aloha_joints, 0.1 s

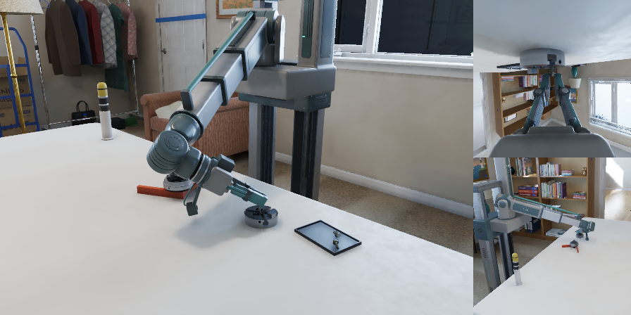R joints -28 70 145 145 52 -101 59, 514 444 49, -70 50 -51, -59 -81 0, 7. Torso joints 688. Base. Camera 1104 983 405, -66 -68 -31, -72 69 0
[-0.488, 1.226, 0.145, 0.145, 0.903, -1.755, 1.034, 0.08, 0.688, 0.000, 0.000, 0.000]

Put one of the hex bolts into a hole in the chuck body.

[-0.489, 1.224, 0.145, 0.145, 0.902, -1.752, 1.033, 0.05, 0.688, 0.000, 0.000, 0.000]
